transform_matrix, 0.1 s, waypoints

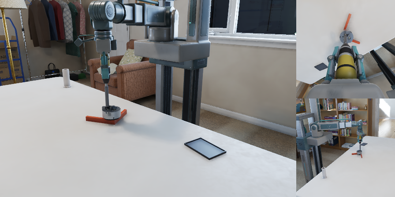R 581 205 206, -1 -1 -100, -61 -79 1, 34. Base. Camera 1104 983 405, -66 -68 -31, -72 69 0
matrix: 0.790 -0.613 -0.012 0.581 -0.613 -0.790 -0.005 0.205 -0.006 0.011 -1.000 0.206; gripper: 0.034
base: 0.000 0.000 0.000

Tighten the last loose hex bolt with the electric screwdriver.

matrix: 0.790 -0.613 -0.001 0.579 -0.613 -0.790 -0.003 0.207 0.001 0.003 -1.000 0.212; gripper: 0.020
